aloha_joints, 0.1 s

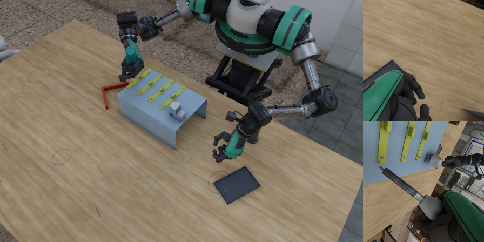R joints 68 40 -23 102 72 -75 -102, 655 -184 277, 92 5 -38, -21 90 -38, 0, tips 15 53 119, 23 43 123, 5 36 118, -9 39 72, -22 37 69. L joints 63 47 -35 96 66 -81 85, 619 194 126, 0 -73 -68, -72 -47 50, 2, tips 18 -34 107, 19 -60 108, 6 -44 74, -10 -40 66, -21 -39 60. Torso joints 160. Base. Camera 1151 454 1013, -50 -38 -78, -60 80 -1
[1.099, 0.829, -0.614, 1.669, 1.160, -1.408, 1.478, 0.02, 0.018, -0.034, 0.107, 0.019, -0.060, 0.108, 0.006, -0.044, 0.074, -0.010, -0.040, 0.066, -0.021, -0.039, 0.060, 1.179, 0.700, -0.399, 1.773, 1.249, -1.317, -1.774, 0.00, 0.015, 0.053, 0.119, 0.023, 0.043, 0.123, 0.005, 0.036, 0.118, -0.009, 0.039, 0.072, -0.022, 0.037, 0.069, 0.160, 0.000, 0.000, 0.000]

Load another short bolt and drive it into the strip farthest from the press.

[1.189, 0.785, -0.708, 1.609, 1.033, -1.546, 1.576, 0.02, 0.018, -0.035, 0.106, 0.019, -0.060, 0.108, 0.006, -0.044, 0.074, -0.010, -0.040, 0.066, -0.021, -0.039, 0.060, 1.081, 0.733, -0.332, 1.711, 1.345, -1.258, -1.911, 0.00, 0.029, 0.076, 0.103, 0.014, 0.022, 0.109, 0.004, 0.032, 0.114, -0.010, 0.040, 0.066, -0.021, 0.039, 0.060, 0.160, 0.000, 0.000, 0.000]
